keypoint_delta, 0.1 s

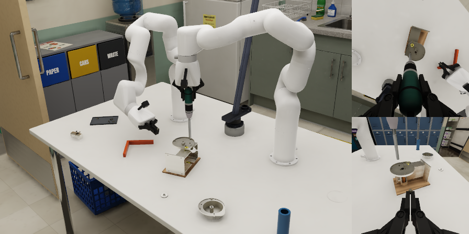R -138 832 1668, 66 30 -69, -73 0 -69, 2. L 24 628 1568, 0 100 0, -98 0 18, 33. Camera 953, -2 42 91, 100 5 0

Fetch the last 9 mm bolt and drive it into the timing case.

R510504489495498497502498503 L500499500533500494468500506
